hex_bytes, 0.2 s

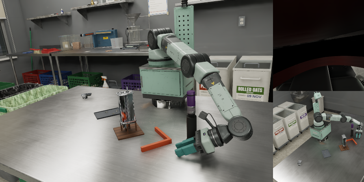R 119 462 720, -89 41 21, -23 0 -97, 29. Camera 480, -3 29 96, 100 9 0

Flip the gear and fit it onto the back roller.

8027FC7FA800800800C66
